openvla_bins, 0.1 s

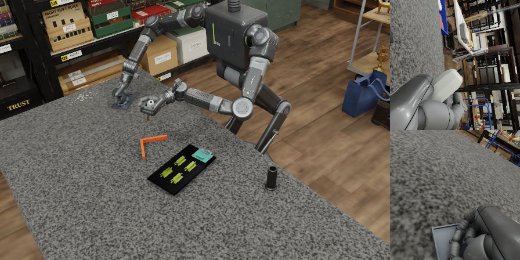R -397 -132 2091, 17 87 46, -81 39 -44, 0, tips 18 39 106, 19 54 107, 7 43 74, -10 40 66, -22 39 59. L -258 -118 1640, -97 -13 -20, 2 -89 46, 0, tips 34 -65 102, 20 -41 64, 6 -39 65, -10 -35 60, -22 -33 58. Base. Camera 1155, -5 -79 -61

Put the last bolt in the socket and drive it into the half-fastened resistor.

128 127 127 128 128 128 1 128 127 128 128 128 128 128 128 128 128 128 128 128 128 128 128 128 128 128 128 128 0 128 128 128 129 128 129 128 128 128 128 128 128 128 128 128 128 128 128
